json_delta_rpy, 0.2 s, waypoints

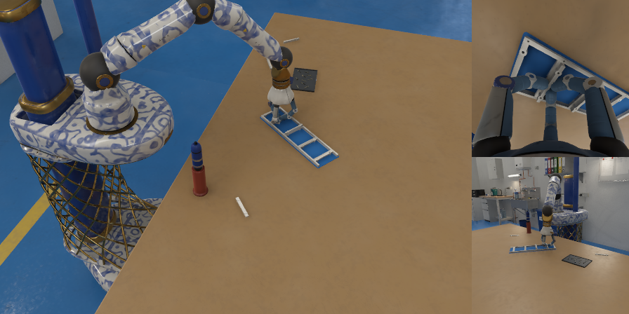R 519 338 10, 6 -3 -100, 80 -59 7, 4, tips 0 -12 132, 7 6 131, -8 6 131. Base. Camera 785 -878 1056, -24 67 -71, 94 33 -1

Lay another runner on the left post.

{"arm": {"position": {"x": 0.1, "y": 0.0, "z": -0.5}, "grip": 0.04, "thumb": {"thumb_x": 0.0, "thumb_y": -1.0, "thumb_z": 0.0}, "index": {"index_x": 1.0, "index_y": 0.5, "index_z": -0.1}, "middle": {"middle_x": -1.0, "middle_y": 0.5, "middle_z": -0.1}}}
